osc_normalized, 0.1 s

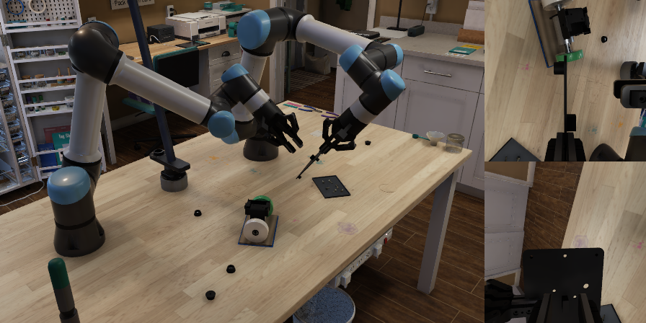R 450 129 264, 66 24 -71, -67 -24 -70, 25. L 527 198 252, -57 -20 -79, -76 -23 61, 2. Camera 1244 -912 855, -62 64 -45, 72 69 -2

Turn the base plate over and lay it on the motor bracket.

[0.001, -0.001, 0.000, 0.000, 0.000, 0.000, 0.43, 0.003, -0.055, 0.019, 0.003, 0.056, 0.015, 1.00]
